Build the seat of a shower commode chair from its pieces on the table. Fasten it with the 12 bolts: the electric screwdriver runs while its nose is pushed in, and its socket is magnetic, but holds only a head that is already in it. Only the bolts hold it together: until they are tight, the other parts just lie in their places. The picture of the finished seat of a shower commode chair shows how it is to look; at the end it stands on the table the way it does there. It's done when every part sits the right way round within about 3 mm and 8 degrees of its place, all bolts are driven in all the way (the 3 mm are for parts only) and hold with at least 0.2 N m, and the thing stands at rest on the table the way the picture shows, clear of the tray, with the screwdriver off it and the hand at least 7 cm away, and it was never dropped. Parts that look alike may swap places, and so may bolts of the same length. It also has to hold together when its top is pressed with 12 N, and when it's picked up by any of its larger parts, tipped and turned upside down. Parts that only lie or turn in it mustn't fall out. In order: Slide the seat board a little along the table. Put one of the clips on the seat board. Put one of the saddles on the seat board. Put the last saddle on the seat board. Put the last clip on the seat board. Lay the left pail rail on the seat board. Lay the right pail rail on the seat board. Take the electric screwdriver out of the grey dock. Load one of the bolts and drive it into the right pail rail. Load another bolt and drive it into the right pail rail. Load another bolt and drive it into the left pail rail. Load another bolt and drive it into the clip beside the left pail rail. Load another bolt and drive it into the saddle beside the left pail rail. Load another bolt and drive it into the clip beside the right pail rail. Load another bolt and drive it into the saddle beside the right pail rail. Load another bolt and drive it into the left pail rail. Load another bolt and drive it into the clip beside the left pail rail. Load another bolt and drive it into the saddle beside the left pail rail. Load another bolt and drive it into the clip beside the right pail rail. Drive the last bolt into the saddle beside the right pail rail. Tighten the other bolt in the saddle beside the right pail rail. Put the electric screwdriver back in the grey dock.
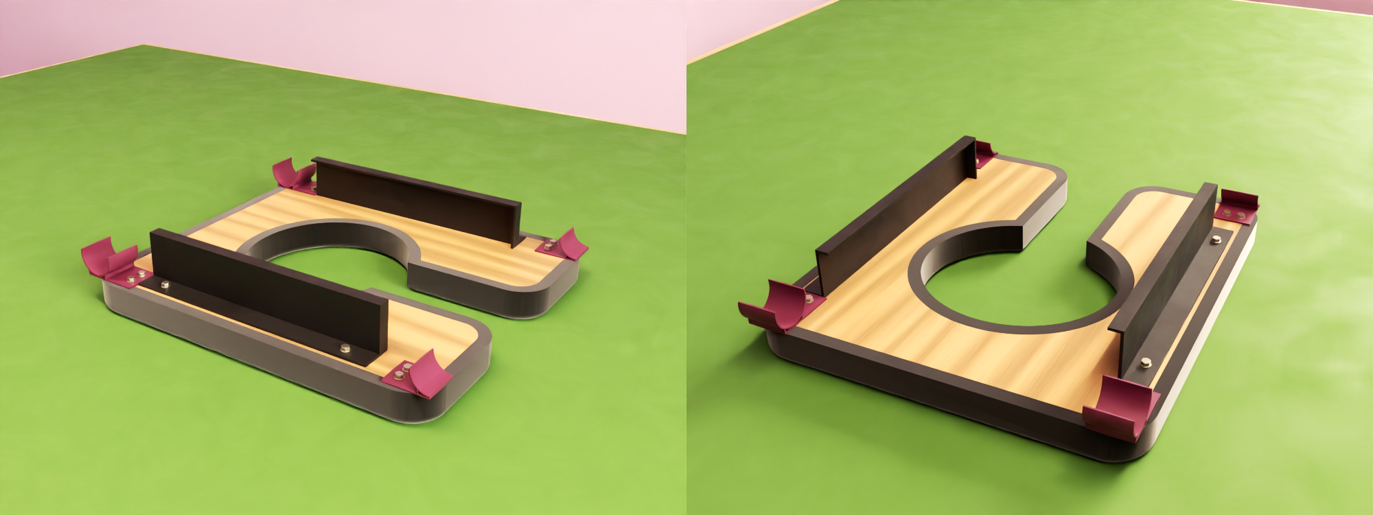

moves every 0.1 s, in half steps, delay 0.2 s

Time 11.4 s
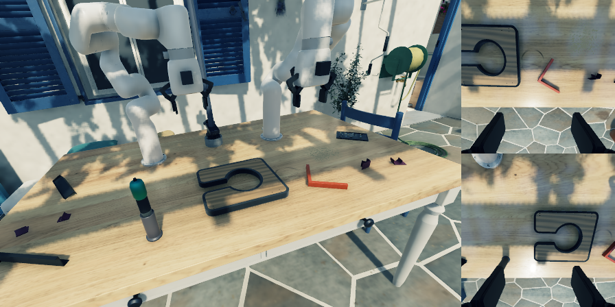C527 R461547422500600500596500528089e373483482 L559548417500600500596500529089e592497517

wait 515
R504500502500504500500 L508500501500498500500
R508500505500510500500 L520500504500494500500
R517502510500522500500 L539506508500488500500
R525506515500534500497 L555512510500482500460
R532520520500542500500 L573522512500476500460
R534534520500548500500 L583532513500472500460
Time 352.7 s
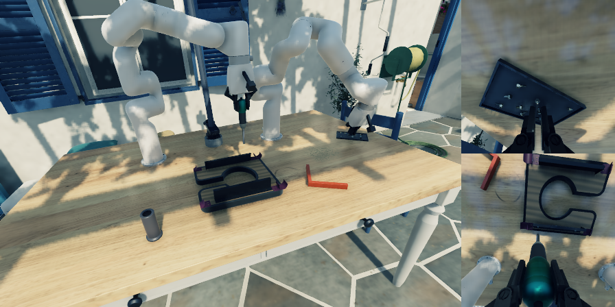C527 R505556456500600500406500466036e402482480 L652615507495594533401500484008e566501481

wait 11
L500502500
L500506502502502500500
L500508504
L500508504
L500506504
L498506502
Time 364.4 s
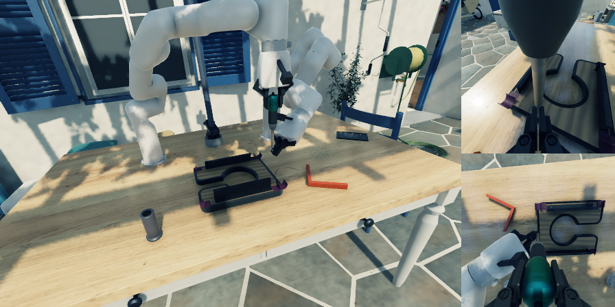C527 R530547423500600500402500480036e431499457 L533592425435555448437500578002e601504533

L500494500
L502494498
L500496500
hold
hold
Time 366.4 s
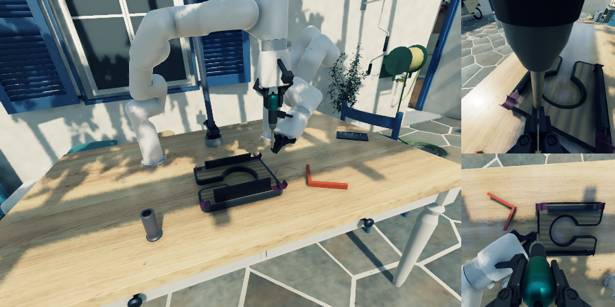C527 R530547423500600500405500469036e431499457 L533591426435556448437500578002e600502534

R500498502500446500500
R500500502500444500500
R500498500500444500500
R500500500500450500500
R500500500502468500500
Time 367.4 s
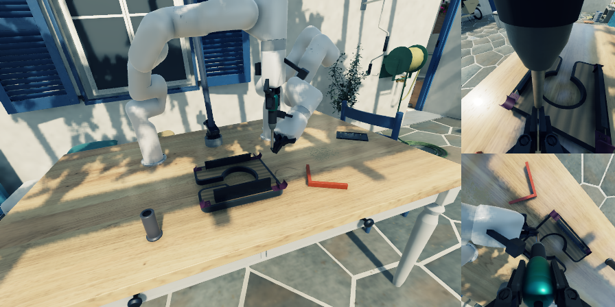C527 R530547423500600499450499414036e430499455 L533590426435555448437500578002e600502534

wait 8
R500500500500496500500
R500500500500476500500
R500500500500456500500
R500500500502446500500
R500500500502444500500
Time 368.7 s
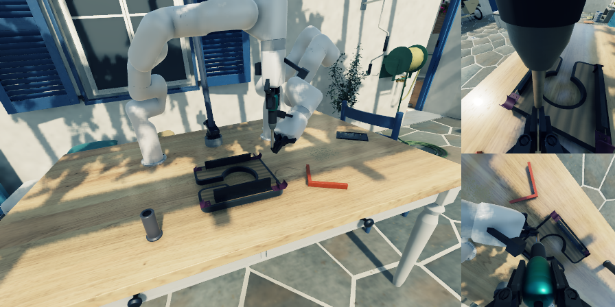C527 R530547423500600499465499406036e430499455 L533590426435555448437500578002e600502534

R500500500500444500500
R500500500500450500500
R500500500502468500500
hold
hold
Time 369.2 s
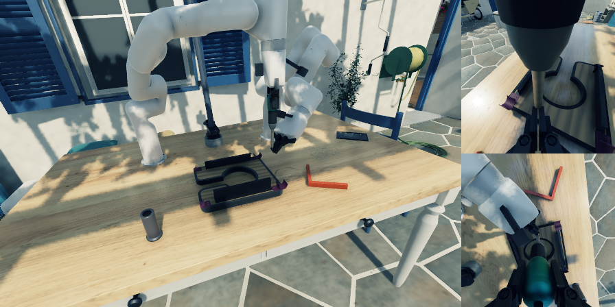C527 R530547423500600499508499400036e429499453 L533590426435555448437500578002e600502534

hold
hold
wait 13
L500502500500500500514
hold
hold
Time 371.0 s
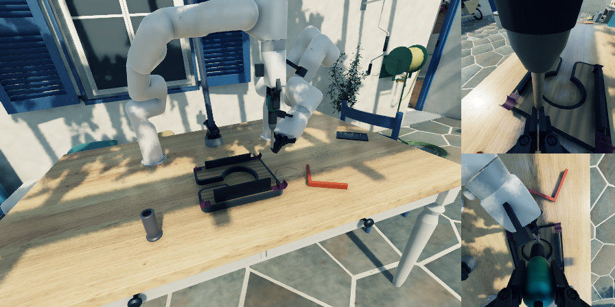C527 R530547423500600500510500400036e429499453 L533590426435555448437500578002e600503534

L500498500
L504496502500500500491
R496498498 L515492508500500498500
R492498495 L529490513502500496500
R481496486 L547490515505500492500
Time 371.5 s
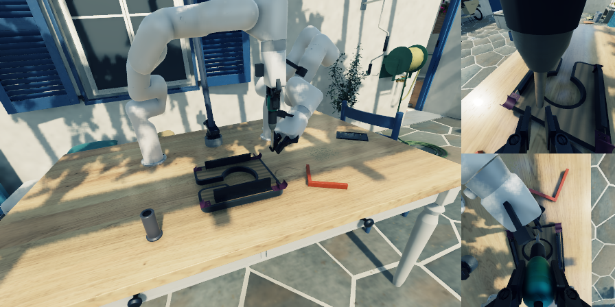C527 R530547423500600500510500400036e429499453 L535590427435556448437500578014e598501536

R468498476500502500500 L562498519508502487500
R452498460500506500500 L582506521512502483500
R437500451500508500500 L594512521516502480500
R426506442500508500500 L598516521517502478500
R418510437500506500500 L600518521515502475500
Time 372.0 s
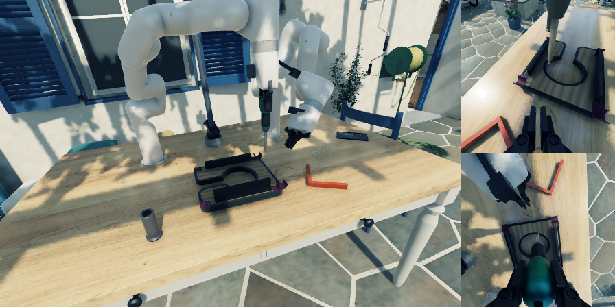C527 R520547415500600500506500400036e421494454 L553590431443568454438502578006e580490544

R416512436500508500500 L600516523515502477500
R418512437500508500500 L598514525517502478500
R420516437500508502500 L597512531517500478500
R422520437500508502500 L594512539515502477500
R430522444500506500500 L596512545514502479500
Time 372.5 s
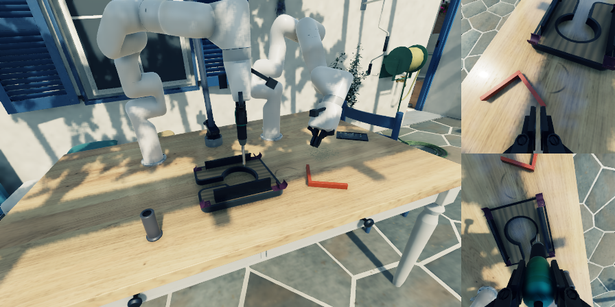C527 R496552396500600500498500400036e409488457 L583594440461586466439504579006e568485540

R434528446500506500500 L595510549514502479500
R448540462 L591506552514502479500
R460550475500504502500 L588506556517502478500
R479550494 L582506561517502478500
R488546503 L575504567515502477500
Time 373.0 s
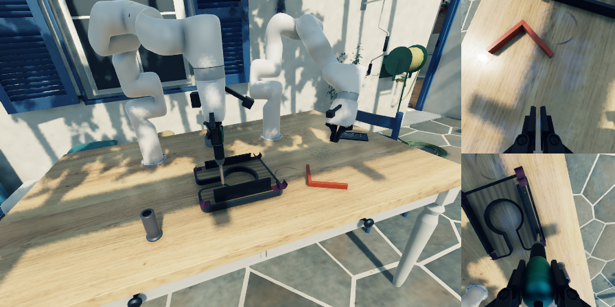C527 R482561386500600500494500400036e405487458 L605597453476595478442504581006e564483536

R495538506 L576502573515502477500
R499528506 L570502574517502478500
R499518506 L572502576519502478500
R500510504 L570500574519502476500
L574500575519502476500
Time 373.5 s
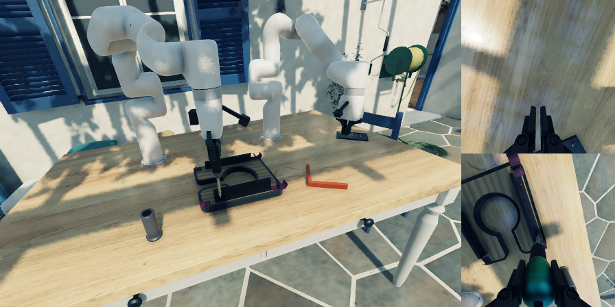C527 R481571387499600500494500400036e404487458 L627598474498600494444504583006e561483538

L574500573519502476500
L575504569519502474500
L575510567519502474500
L572522560517504476500
L572532554517502478500
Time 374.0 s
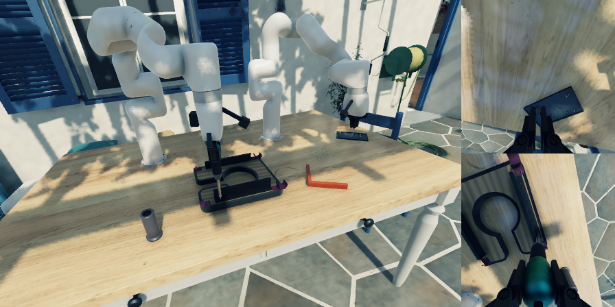C527 R481571387499600500494500400036e404487458 L645598492518598509446502584006e560482532

L566546541514502481500
L561556533510502483500
L547556527508502487500
L534544522505500491500
R500498500 L519530510
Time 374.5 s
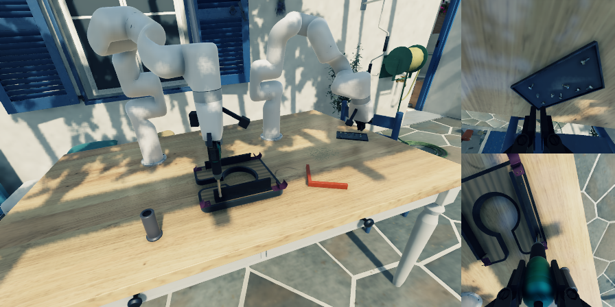C527 R481571387500600500494500400036e404487458 L662610504533592520448500585006e567488505

L508520505
hold
L500504498
hold
hold
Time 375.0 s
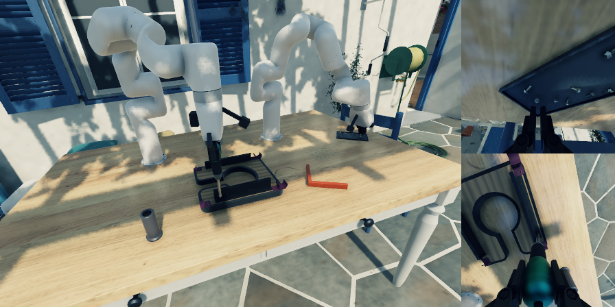C527 R481571387499600500494500400036e404487458 L665615505535591521448500585006e571491500

hold
hold
hold
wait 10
R500500500 L502502500
R502504500 L504506502
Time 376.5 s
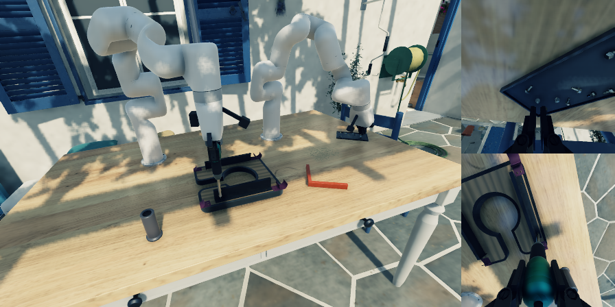C527 R481571387499600500494500400036e404487458 L665615505535591521448500585006e571491500

R502506500 L504510502
R500506500 L504510502
R500502500 L502506498
R500502500 L502504502
R502502498 L500504500
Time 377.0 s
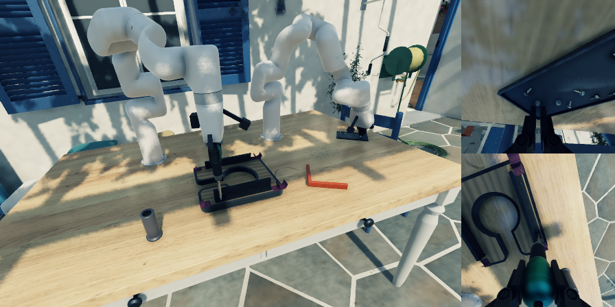C527 R481573387499600500494500400036e405487458 L666617505535591521448500585006e573492499

R502504498 L502504502
hold
R500500500 L500502500
hold
R500500500 L500502500
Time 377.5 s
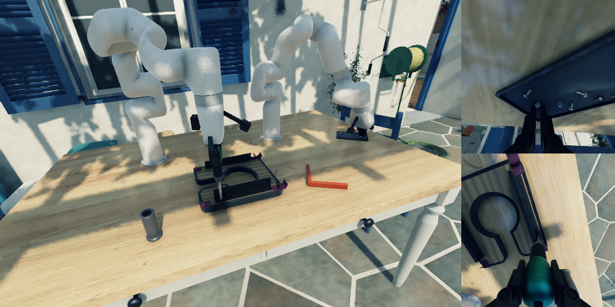C527 R481574387499600500494500400036e405487457 L666617506535591521448500585006e574493499

R500500500
L500502502
R500500500
hold
hold
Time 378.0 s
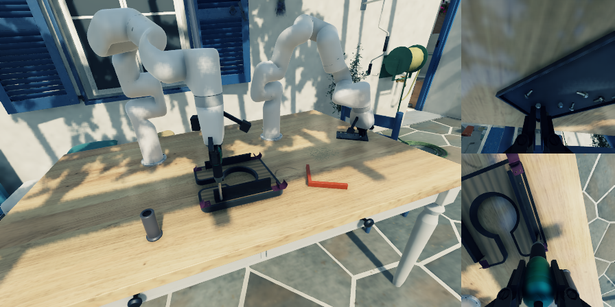C527 R481574387500600500494500400036e405487457 L666618505535591521448500585006e574493499

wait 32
L500502500500500500495
hold
R500502500
R500504502
R498508502
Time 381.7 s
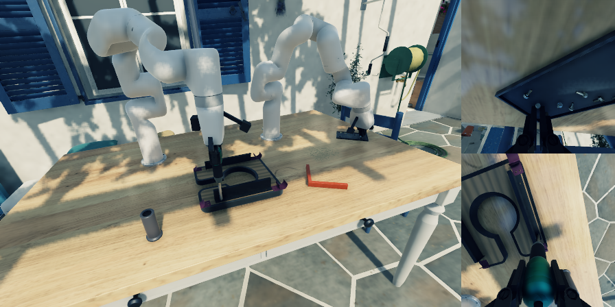C527 R481574387500600500494500400036e405487457 L666618506535591521448500585003e574493499

R498510502
R498512502
R498512502
R498512502
R498512502
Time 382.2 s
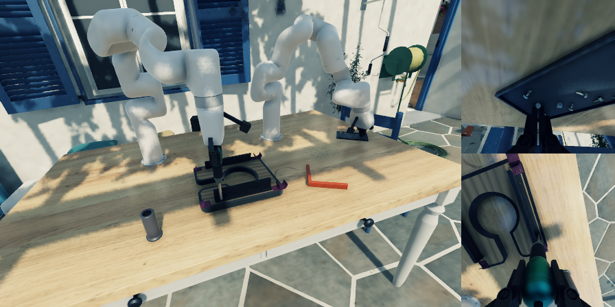C527 R481575387500600500494500400036e405487457 L666618506535591521448500585002e574493499

hold
L500500500
R498512502 L500496500
L496486498
R498512502 L493474493
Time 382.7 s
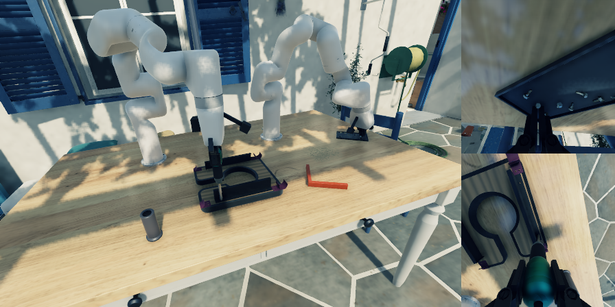C527 R481575387500600500494500400036e405487457 L666618506535591521448500585002e574493499

L483456486498502504500
R498514502 L474440481497502506500
L463430472497502506500
L446432462497502510500
L438446457495502511500
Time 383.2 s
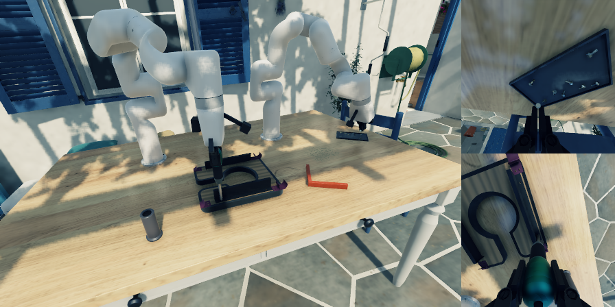C527 R481575387499600500494500400036e405487457 L660605501533593518450501586002e563485511

R498514504 L433458450493504511500
L426474442492506513500e499508600
L423484431492506513500
L420494425492506515500
L420496423491506513500
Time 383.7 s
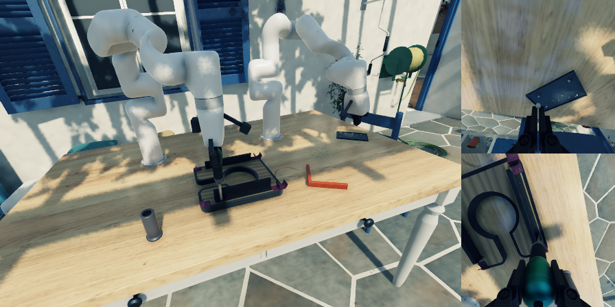C527 R481576387499600500494500400036e405487457 L640595485523597510454502589002e560484542

L422498427491506513500
L420498427491506513500
L423498429491506513500
L421500429491506511500
L419500429491506511500e513502493
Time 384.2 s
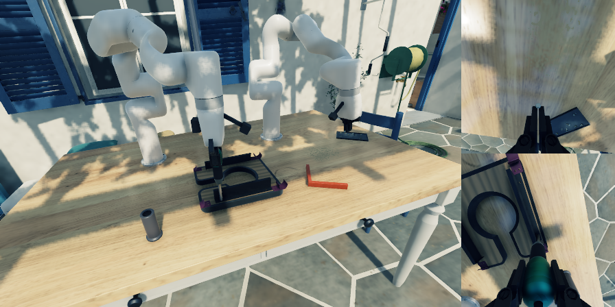C527 R481576387500600500494500400036e405487457 L619594465512599501458505591002e561484544

R498512502502500500500 L421500429491506511500
L419500431489506511500
L417502434489506511500
L410502442489506511500
L407500449489506511500
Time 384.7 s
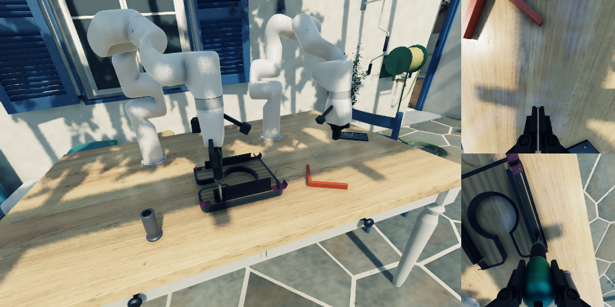C527 R481576387500600500494500400036e405487457 L596595447503600491462509592002e564484540

L402498457489506511500
L399498463489506511500
L399500467489506511500
L399500467489506511500
L399500465489506511500
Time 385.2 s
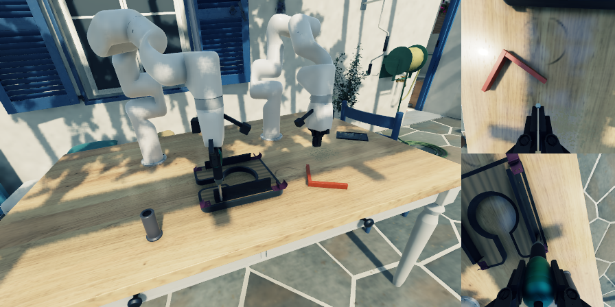C527 R481576387500600500494500400036e405487457 L572594437494598483466514593002e564484538

L402500461489506511500
L402502455489506511500
L407502449487506511500
L403500447487506511500
L409498448487504511500
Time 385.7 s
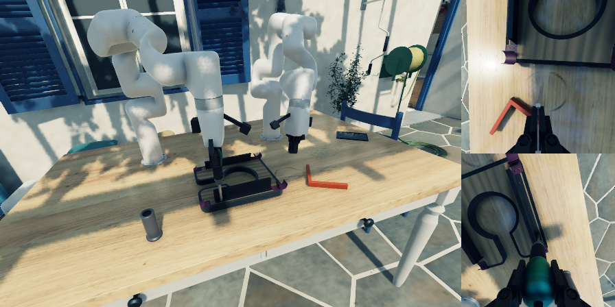C527 R481576387500600500494500400036e405487457 L543595424482595473470521593002e561483528

L413500452487506511500
L424506455487506509500
L430510456489504507500
L432514456489504507500
L438526461489504507500
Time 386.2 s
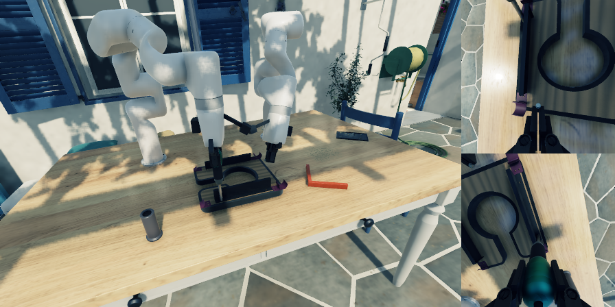C527 R481576387500600500494500400036e405487457 L521596412472589465472528592002e545483516

L453542473493502505500
L470550481496500504500e428530464
L487550489
L496544496
L502532498
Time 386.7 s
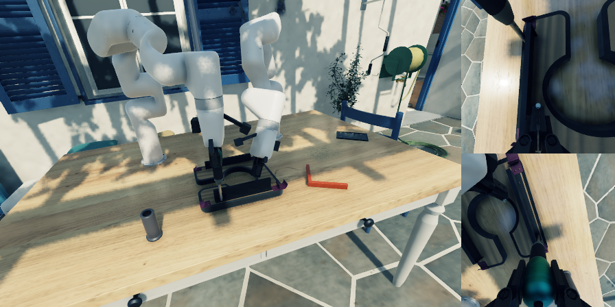C527 R481576387500600500494500400036e405487457 L512608406469587461473531591002e524489506

L502522500
L500512500
L502506498
hold
hold
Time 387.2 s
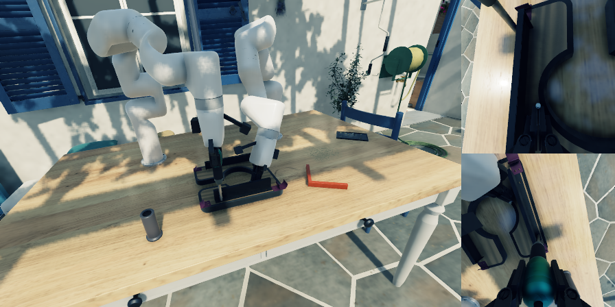C527 R481576387500600500494500400036e405487457 L512611406469587461473531591002e521492503

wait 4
R498510504
R498508504502498500500
R498504502502496500500
R500500502502496500500
R500496502502496500500
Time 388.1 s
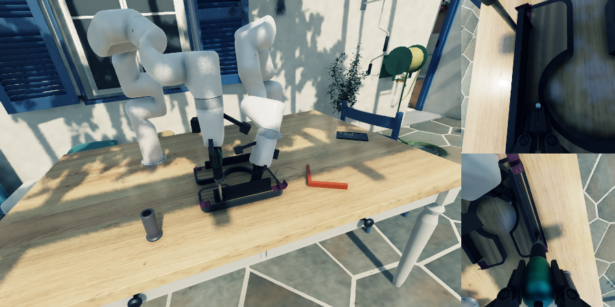C527 R481575387500600500495500400036e405487457 L512611406469587461473531591002e521492503

R500492502500496500500
R500488502500496500500
R502484500
R502484498
hold
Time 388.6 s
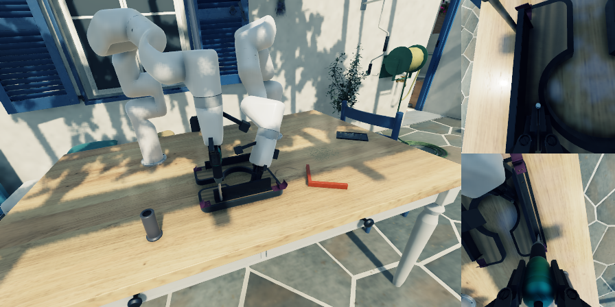C527 R481574387500600500498500400036e405487458 L512611406469587461473531591002e521492503

hold
R500496500500500500500
hold
hold
hold
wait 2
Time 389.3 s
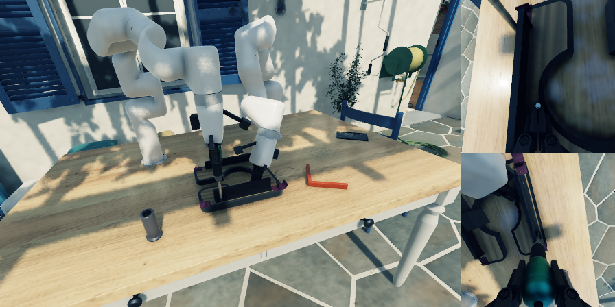C527 R481573387500600500498500400036e405487457 L512611406469587461473531591002e521492503

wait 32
R500492498 L502500500
R500482496 L502492500
R503464494 L506478503500500504500
R505446494 L511462507503502510500
R514434502500502500500 L526454519506502519500
R527434511500506500500 L537450530507504527500
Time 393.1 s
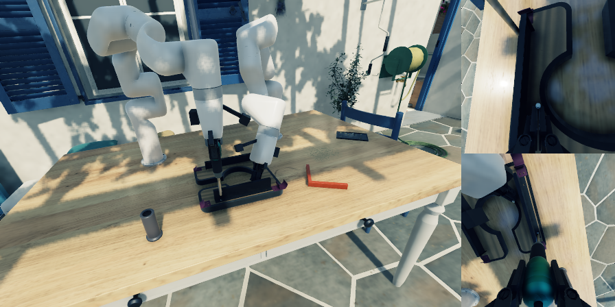C527 R481566386500600500498500400036e405487458 L513607407466586462472530591002e525489505

R543444527500510500500 L552456542510506537500
R558456539500514500500 L563466551513508546500
R572466554500516500500 L566476554515508548500
R580472561500516500500 L559484551513508544500
R580474563500518500500 L544490539510506535500
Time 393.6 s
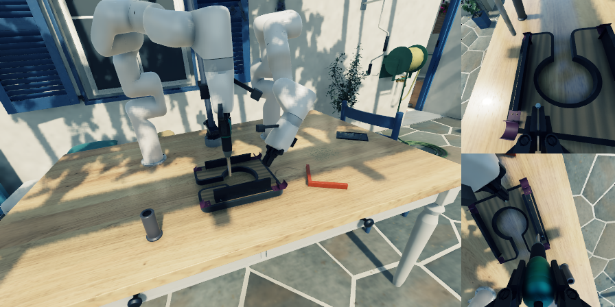C527 R494553394500600500488500401036e408488458 L527597418437572471469511594002e545484511

R582476563500520500500 L533494528507504525500
R580478563500518500500 L517496514504504515500e485508474
R578482563500518500500
R572486558500516500500 L500500502
R565492553498514498500 L502500500
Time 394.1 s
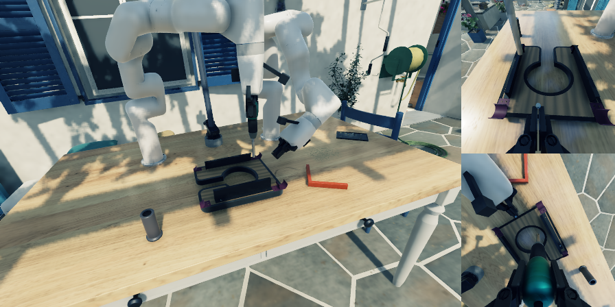C527 R518546413500600500469500405036e419493455 L534595424423560477471500596002e544485506

R552498540498512498500
R543504533500510498500
R532508522500508500500
R521504514500504500500
R511500507500502500500
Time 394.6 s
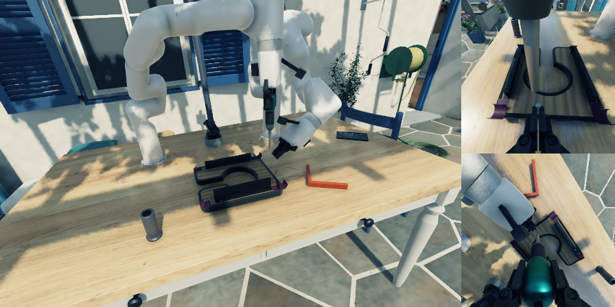C527 R529547422500600500461500408036e429498455 L534595424423560477471500596002e544485506

hold
hold
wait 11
L500498500
L500492500
L500486500
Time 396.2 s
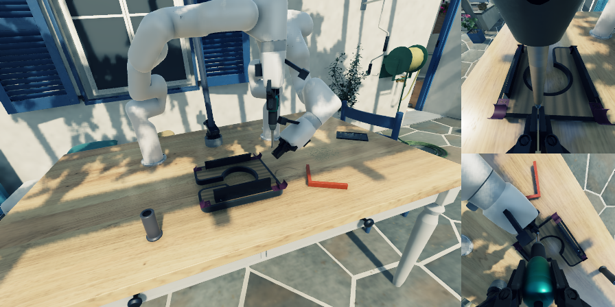C527 R530547423500600500460500408036e430499455 L534595424423560477471500596002e544485506

L500484500
L500486500
L502488500
L500490500
L500494500
